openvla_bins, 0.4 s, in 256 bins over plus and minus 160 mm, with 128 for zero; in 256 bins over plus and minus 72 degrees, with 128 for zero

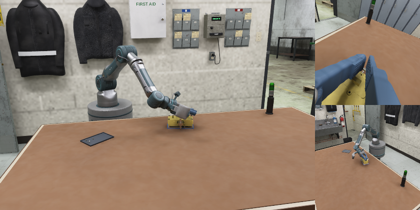R 210 43 1484, 89 29 36, 30 24 -92, 6. Base. Camera 550, -2 -96 -28

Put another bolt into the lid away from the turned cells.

128 133 129 128 128 128 0 128 128 128
